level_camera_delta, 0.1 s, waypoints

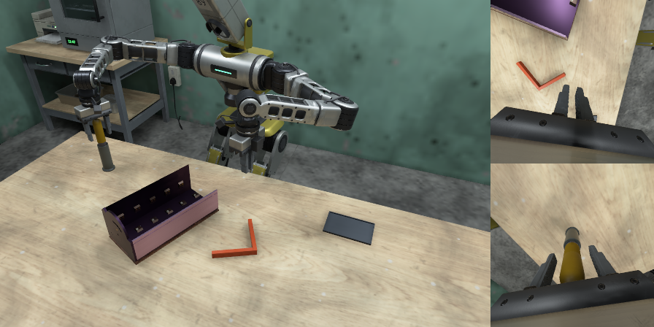R -531 669 1136, 1 100 -1, -68 0 -74, 62. L 9 626 872, 0 100 0, 60 0 80, 13. Base. Camera 824, 0 58 82, 100 -1 0

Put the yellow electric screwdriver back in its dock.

R500456500501501500500 L500499500 B500500500
